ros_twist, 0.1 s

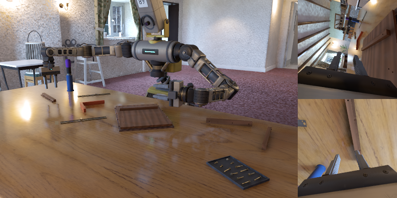R 458 -502 824, 0 1 -100, 97 -24 0, 47. L 403 255 890, 16 -99 0, 0 0 -100, 38. Base. Camera 1310 906 1151, -77 -59 -26, -61 79 0

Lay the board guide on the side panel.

right_twist: {linear: {x: 0.073, y: 0.090, z: 0.008}, angular: {x: 0.00, y: 0.00, z: 0.00}}
right_gripper: {position: 0.047}
left_twist: {linear: {x: 0.000, y: 0.000, z: 0.000}, angular: {x: 0.00, y: 0.00, z: 0.00}}
left_gripper: {position: 0.038}
cmd_vel: {linear: {x: 0.000, y: 0.000}, angular: {z: 0.00}}
